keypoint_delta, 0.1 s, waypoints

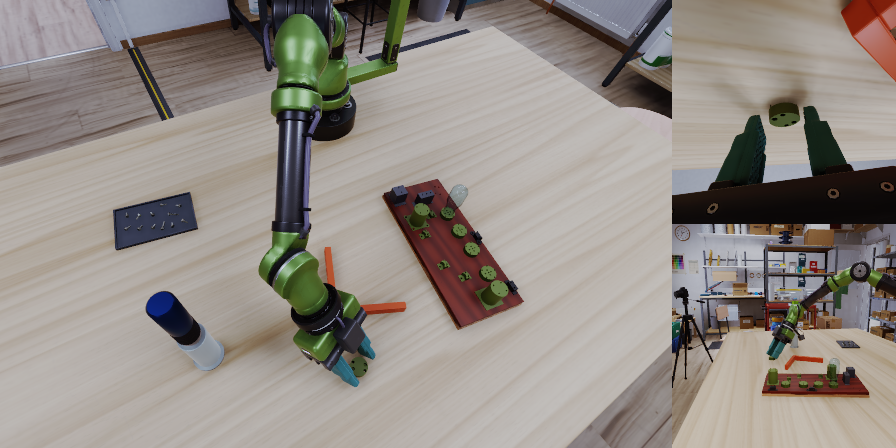R 71 562 121, 47 82 -32, 57 0 82, 38. Camera 588, 6 83 56, 100 -7 0

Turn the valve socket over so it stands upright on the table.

R500504500503499505497499498
